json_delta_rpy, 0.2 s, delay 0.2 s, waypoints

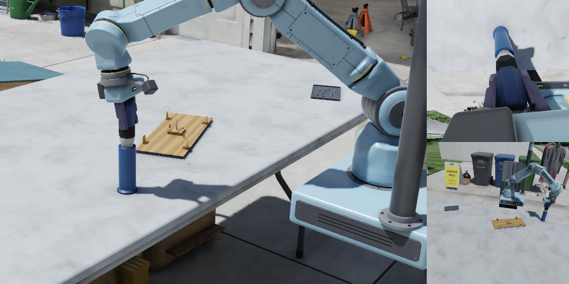R 496 412 169, -17 -4 -98, 23 -97 0, 33. Base. Camera -467 1405 680, 55 -75 -37, -80 -60 4

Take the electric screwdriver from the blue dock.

{"arm": {"position": {"x": 0.1, "y": 0.5, "z": 5.0}, "rotation": {"roll": 0.2, "pitch": 0.0, "yaw": 0.5}, "grip": 0.00}, "base": {"forward": 0.0, "left": -0.6, "turn_left": 0.0}}
